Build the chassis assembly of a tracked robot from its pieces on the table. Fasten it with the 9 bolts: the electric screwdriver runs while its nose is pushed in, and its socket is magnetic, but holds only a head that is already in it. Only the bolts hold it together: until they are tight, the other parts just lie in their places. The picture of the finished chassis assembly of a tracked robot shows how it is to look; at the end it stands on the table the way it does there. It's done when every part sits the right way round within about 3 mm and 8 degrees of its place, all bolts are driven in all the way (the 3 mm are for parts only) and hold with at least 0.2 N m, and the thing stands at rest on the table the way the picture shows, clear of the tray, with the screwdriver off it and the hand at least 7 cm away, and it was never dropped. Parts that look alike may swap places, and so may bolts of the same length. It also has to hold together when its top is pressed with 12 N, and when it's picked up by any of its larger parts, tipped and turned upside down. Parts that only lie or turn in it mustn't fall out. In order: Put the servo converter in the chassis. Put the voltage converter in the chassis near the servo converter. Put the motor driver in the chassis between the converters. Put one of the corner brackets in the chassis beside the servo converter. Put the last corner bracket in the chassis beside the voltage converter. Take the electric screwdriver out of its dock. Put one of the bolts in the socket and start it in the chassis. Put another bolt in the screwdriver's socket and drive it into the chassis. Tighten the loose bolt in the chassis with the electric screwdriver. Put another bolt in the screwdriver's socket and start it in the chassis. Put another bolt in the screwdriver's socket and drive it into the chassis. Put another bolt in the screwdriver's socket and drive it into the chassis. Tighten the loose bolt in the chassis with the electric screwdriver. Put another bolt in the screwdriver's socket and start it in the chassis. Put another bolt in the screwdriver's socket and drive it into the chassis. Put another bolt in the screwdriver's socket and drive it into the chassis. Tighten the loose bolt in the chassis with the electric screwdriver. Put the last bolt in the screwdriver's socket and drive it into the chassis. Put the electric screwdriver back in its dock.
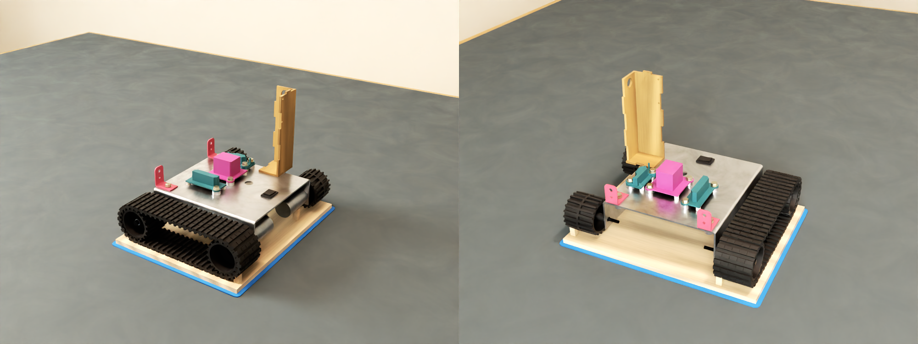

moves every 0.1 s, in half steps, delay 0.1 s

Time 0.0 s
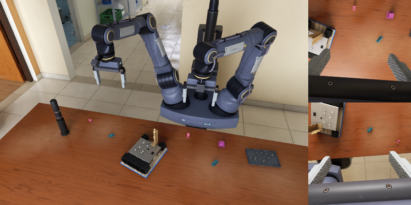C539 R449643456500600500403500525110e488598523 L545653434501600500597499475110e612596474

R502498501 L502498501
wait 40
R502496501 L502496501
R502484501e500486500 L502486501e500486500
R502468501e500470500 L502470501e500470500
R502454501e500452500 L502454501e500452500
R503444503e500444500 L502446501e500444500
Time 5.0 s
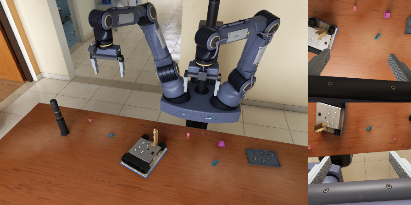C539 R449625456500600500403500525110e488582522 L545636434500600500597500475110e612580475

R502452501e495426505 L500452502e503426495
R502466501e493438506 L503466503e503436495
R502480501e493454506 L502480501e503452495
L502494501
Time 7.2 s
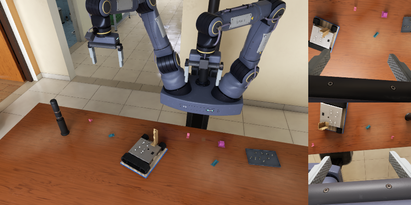C539 R449616456500600500403500525110e485571523 L544627434500600500597500475110e609569475

B500457500
B500447500
B500439500
B500436500
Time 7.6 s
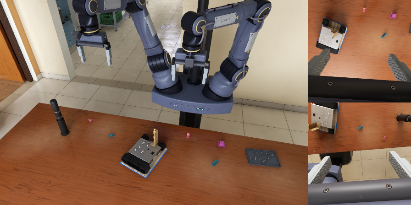C539 R430617461500600500403500525110e466571529 L526627439501600500597499475110e590569480

B500433500
B500436500
B500441500
B500449500
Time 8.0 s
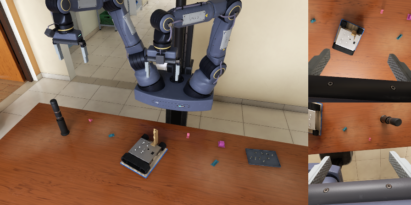C539 R404617468500600500403500525110e440571535 L499627446501600500597499475110e564569487

B500460500
B500472500
B500488500
hold
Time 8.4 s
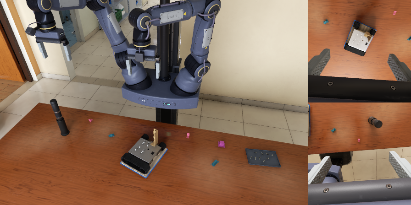C539 R389617471501600500403500525110e428571538 L485627450501600500597499475110e553569490

hold
hold
hold
hold
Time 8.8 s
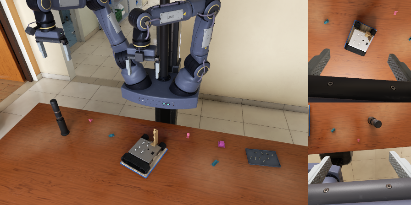C539 R390616471500600500403500525110e428571538 L486627449501600500597499475110e552569490

hold
hold
hold
hold
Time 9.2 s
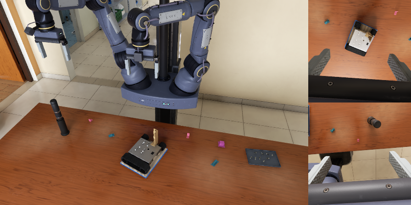C539 R390617471500600500403500525110e428571538 L485627449501600500597499475110e552569490

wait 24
R504504501500500500460 L506504500500500500460
R510514500500500500460 L514512499500502500460
R520530499500500500460 L527524491500504500460
R531550499500500500460 L542540485500508500500
